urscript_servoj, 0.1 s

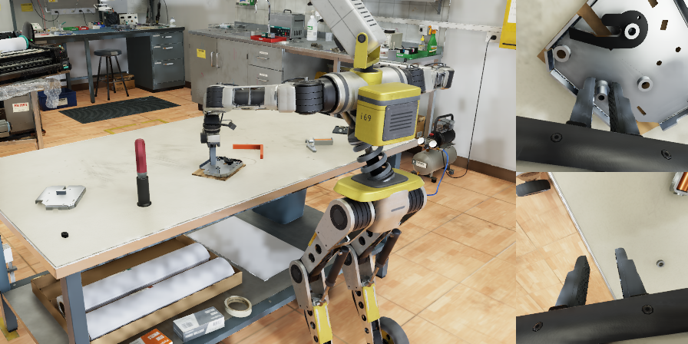R joints 72 74 -69 115 -93 95 -50, 380 -333 167, 0 -1 -100, 100 0 0, 32. L joints 83 37 -107 63 -85 68 -85, 548 290 29, 0 0 -100, -94 35 0, 18. Torso joints 383. Base. Camera -1158 1157 730, 79 -50 -37, -53 -85 1
servoj([1.2565, 1.2853, -1.2111, 2.0047, -1.6254, 1.6612, -0.8706]) # right
rq_move(182) # right
servoj([1.4462, 0.6517, -1.8613, 1.0952, -1.4890, 1.1940, -1.4821]) # left
rq_move(214) # left
set_torso([0.383])
set_base([0.000, 0.000, 0.0000])

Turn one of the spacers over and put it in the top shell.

servoj([1.4385, 0.6491, -1.8624, 1.0927, -1.4914, 1.1866, -1.4810]) # left
rq_move(255) # left
set_base([0.000, 0.000, -0.0001])
